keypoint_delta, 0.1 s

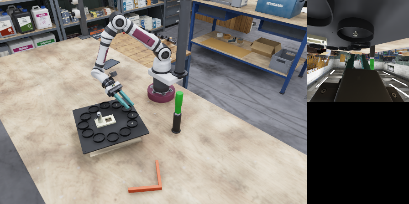R -116 683 859, 69 45 -56, 63 0 78, 20. Camera 810, 0 61 79, 100 -1 0

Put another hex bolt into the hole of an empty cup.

R487486544490519504492517503
